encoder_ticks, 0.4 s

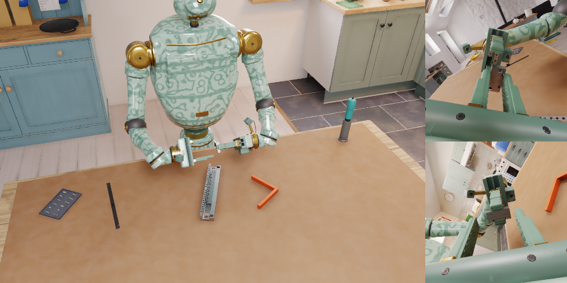R joints 16 12 -12 94 130 -93 -1, 424 -40 193, 0 100 0, 65 0 -76, 56. L joints 18 15 -21 94 127 -82 -96, 420 5 187, 0 -100 -1, -76 0 -65, 19. Torso joints 342. Base. Camera 1578 -330 1108, -78 21 -60, 27 96 -1
2233,2190,1916,3122,3525,989,2038,56,2252,2215,1814,3122,3496,1120,950,19,342,0,0,2048

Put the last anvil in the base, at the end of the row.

2234,2184,1913,3118,3518,991,2035,59,2252,2215,1814,3121,3496,1120,950,13,342,0,0,2048
